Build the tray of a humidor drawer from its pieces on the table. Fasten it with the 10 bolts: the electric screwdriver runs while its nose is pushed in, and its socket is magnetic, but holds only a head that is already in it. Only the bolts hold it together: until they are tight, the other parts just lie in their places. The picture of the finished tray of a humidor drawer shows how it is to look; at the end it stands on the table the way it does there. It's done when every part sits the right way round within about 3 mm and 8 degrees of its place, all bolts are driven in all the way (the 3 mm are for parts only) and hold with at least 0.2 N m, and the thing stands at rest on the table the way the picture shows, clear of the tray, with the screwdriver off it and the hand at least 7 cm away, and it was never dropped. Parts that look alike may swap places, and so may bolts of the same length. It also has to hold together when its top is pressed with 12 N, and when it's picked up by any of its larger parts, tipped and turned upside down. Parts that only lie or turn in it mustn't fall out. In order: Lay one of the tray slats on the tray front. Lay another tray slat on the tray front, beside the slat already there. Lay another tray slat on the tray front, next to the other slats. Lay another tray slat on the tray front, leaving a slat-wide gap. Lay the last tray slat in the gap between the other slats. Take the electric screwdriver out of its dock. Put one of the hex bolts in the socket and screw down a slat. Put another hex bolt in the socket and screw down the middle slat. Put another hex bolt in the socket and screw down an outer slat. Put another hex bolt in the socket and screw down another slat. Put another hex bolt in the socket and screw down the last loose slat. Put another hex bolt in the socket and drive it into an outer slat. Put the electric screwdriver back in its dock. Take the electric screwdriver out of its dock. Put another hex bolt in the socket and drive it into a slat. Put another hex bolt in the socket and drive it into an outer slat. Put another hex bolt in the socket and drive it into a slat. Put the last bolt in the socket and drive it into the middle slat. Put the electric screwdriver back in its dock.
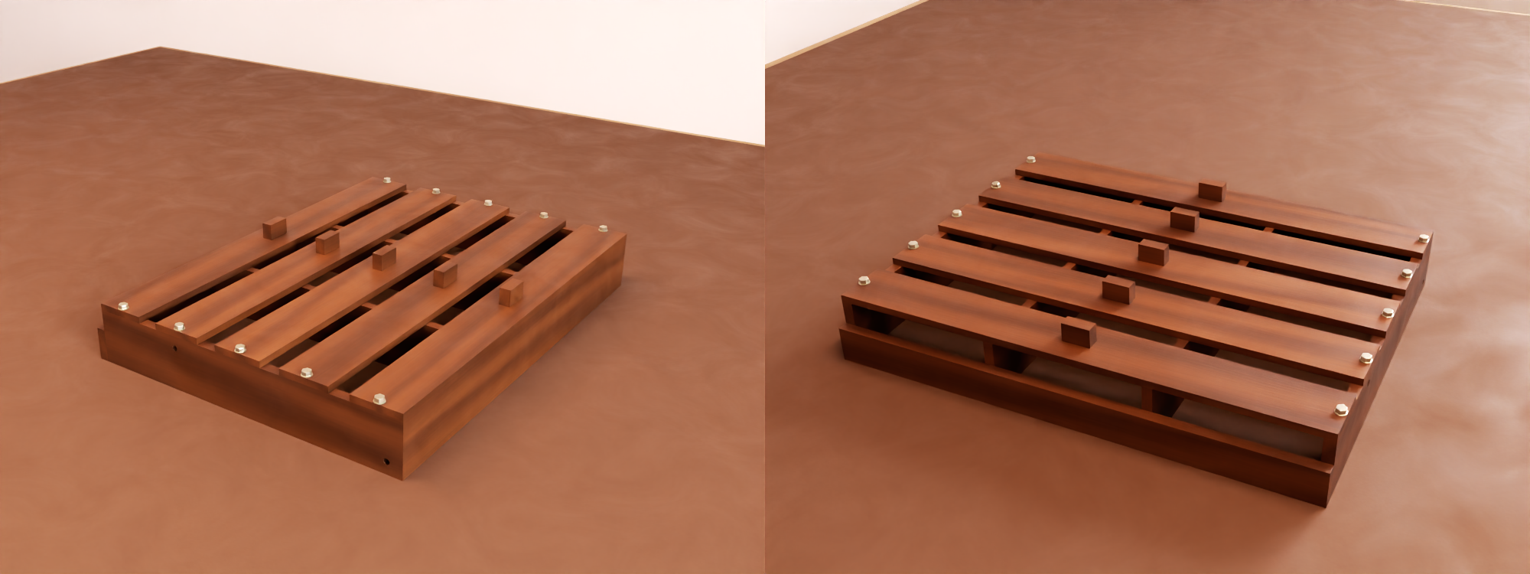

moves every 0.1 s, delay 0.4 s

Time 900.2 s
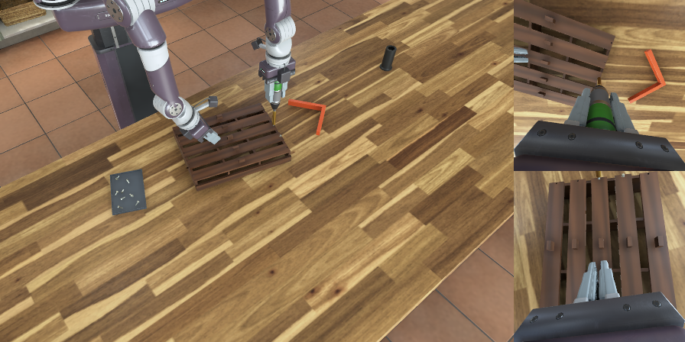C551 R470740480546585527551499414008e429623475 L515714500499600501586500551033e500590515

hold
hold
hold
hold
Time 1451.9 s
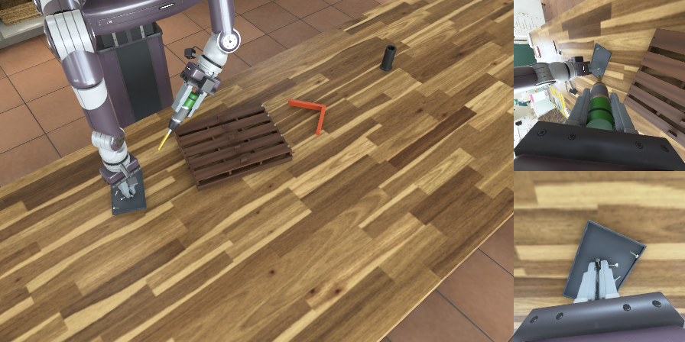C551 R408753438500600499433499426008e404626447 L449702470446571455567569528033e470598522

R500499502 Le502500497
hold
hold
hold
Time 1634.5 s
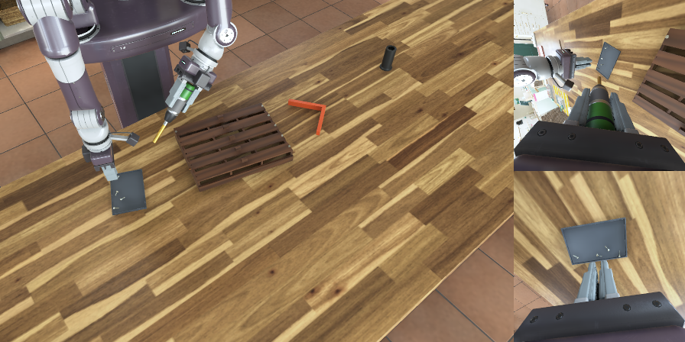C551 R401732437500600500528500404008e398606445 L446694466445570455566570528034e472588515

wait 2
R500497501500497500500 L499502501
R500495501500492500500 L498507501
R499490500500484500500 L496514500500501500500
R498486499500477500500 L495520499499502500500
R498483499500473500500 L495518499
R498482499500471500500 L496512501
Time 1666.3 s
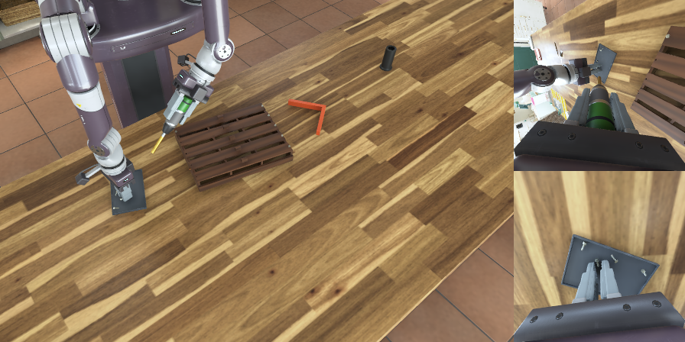C551 R406753435500600500429500571003e403626444 L444704465444571457567569527034e471597509

hold
hold
hold
R500499501
hold
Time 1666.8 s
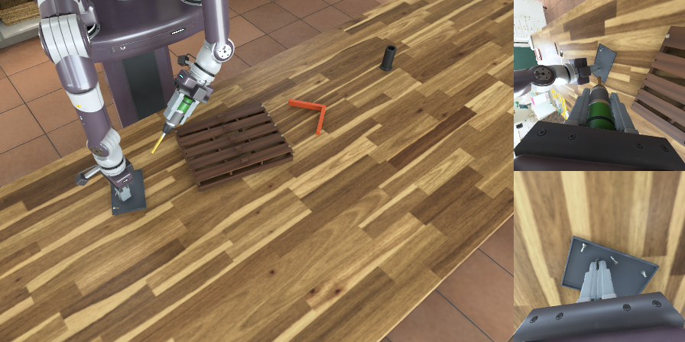C551 R406753435500600500429500571003e402626444 L444704465444571457567569527034e471597509

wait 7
R500500501
R501501501
R501501501
R500499501
hold
hold
hold
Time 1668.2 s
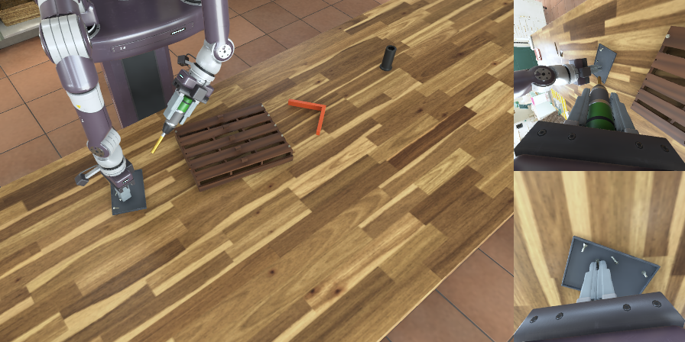C551 R406753434500600500429500571003e403626443 L443704465444571457567569527034e471597509

hold
hold
hold
hold
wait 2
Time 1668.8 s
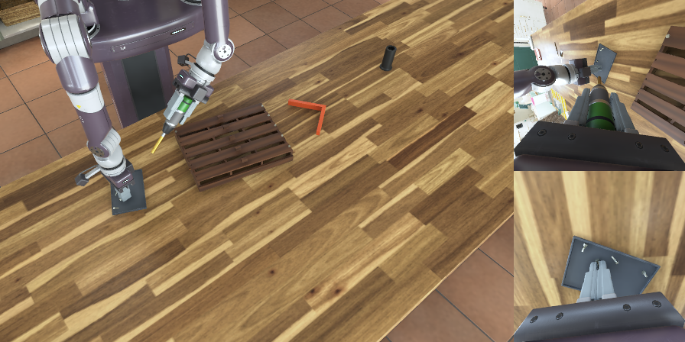C551 R406753435500600500429500571003e403626443 L444704465444571457567569527034e471597509

R500499502
hold
hold
R500498501
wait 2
R500500501
R500501502
R500502502
R500499501
hold
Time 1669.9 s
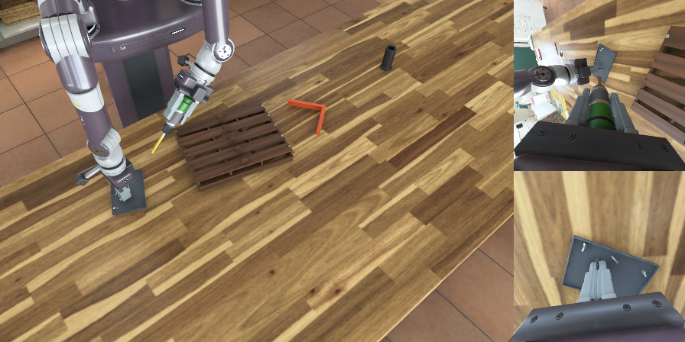C551 R406753435500600500429500571003e403626444 L444704465444571457567569527034e471597509

R500499501
hold
hold
hold
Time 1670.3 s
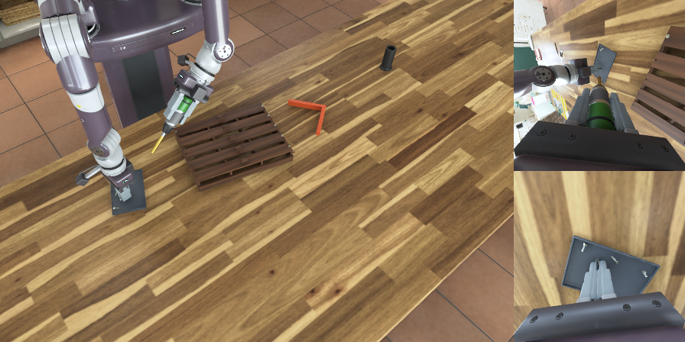C551 R406753435500600499429500571003e403626443 L443704465444571456567569527034e471597509

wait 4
R500499501500500500495
hold
R499500502
hold
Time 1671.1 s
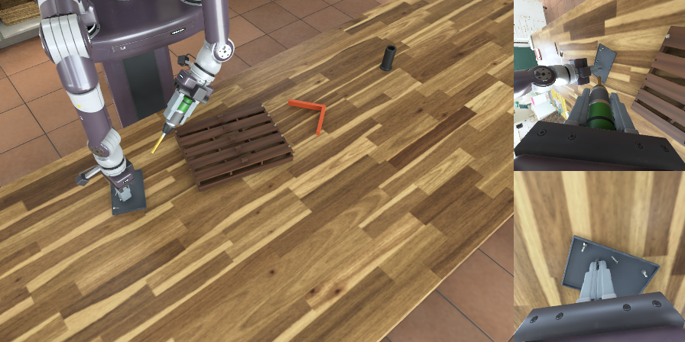C551 R406753435500600500429500571003e403626444 L444704465444571457567569527034e471597509

hold
hold
hold
hold
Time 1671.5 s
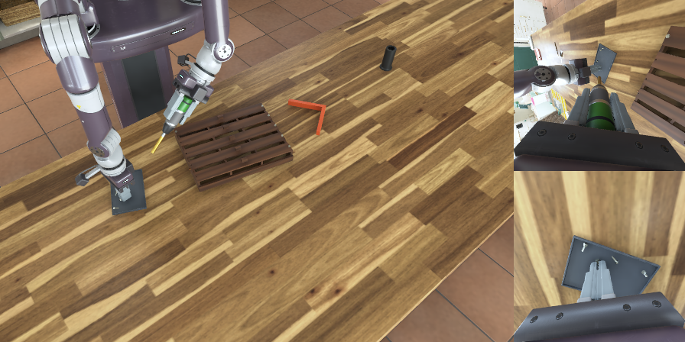C551 R406753435500600500429500571002e403626443 L444704465444571457567570527034e471597509

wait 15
R500499501 L499499501
R500495502 L494499499
R500489502 L487500497500499500500
R499480502500500501500 L480502494500498500500
R498476502501500503500 L478504493499498500500
R498480503503500506500 L483505494
R498487504505501509500 L491505496
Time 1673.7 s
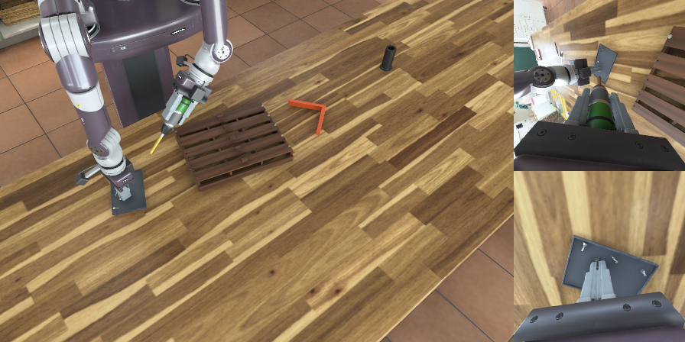C551 R406752435500600500429500571002e403626444 L442704464444571456567569527034e471597509

R499493505506504508500 L497503499
R500497506507509505500
R500498506504517501500
R501498504501525499500
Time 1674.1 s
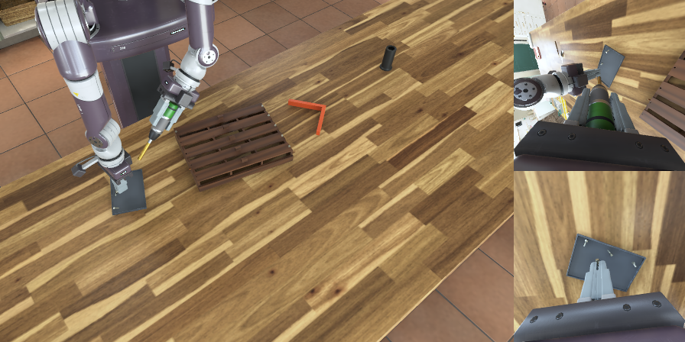C551 R405743435494600502430494571002e405617442 L434707461445571455566569528034e464599507

R502497503499529499500 L499498501500499500500
R503497502499532498500
R504497503500536497500
R504497503501540497500
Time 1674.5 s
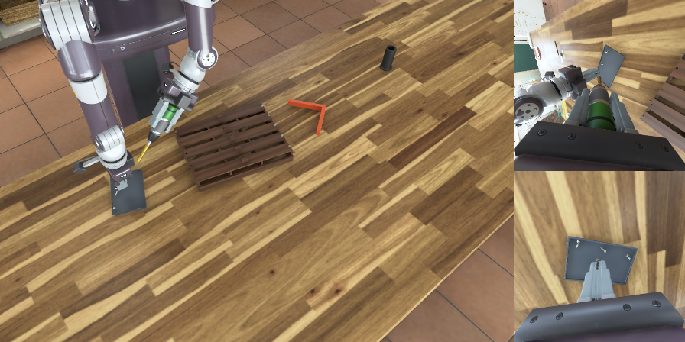C551 R405742436490599511445485582002e407616441 L433708460445570455566569528034e463600506

R504496504503543496500
R504496505505545496500
R504495505506546496500
R504495505508545496500
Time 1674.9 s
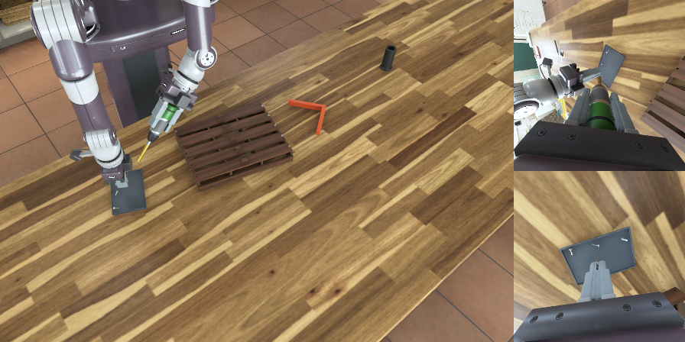C551 R407741437499599513492487599002e404615440 L433707460446571455566569529034e463600507

R504495505510545496500
R504496505512545496500
R504495504514543497500
R504495504515543497500
